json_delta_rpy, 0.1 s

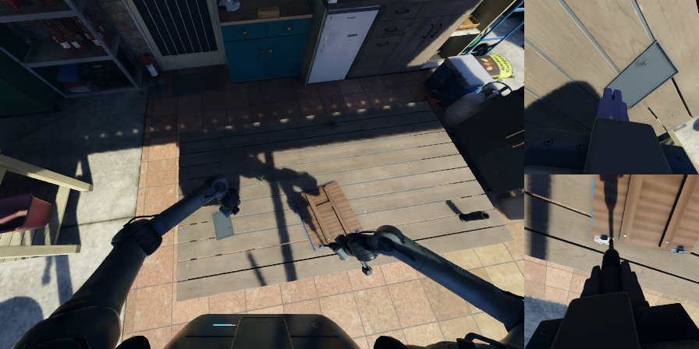R 200 -328 180, 0 0 -100, 63 -78 -1, 29. L 367 160 97, -7 12 -99, -77 63 13, 2. Base. Head 0 69. Camera 216 0 1003, 36 0 -93, 0 -100 0

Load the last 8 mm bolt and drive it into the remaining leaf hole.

{"right": {"position": {"x": 1.0, "y": 0.5, "z": 8.2}, "rotation": {"roll": 0.0, "pitch": -0.2, "yaw": 0.0}, "grip": 0.00}, "left": {"position": {"x": 3.4, "y": -5.6, "z": 2.8}, "rotation": {"roll": 0.7, "pitch": 0.6, "yaw": 7.1}, "grip": 0.00}}
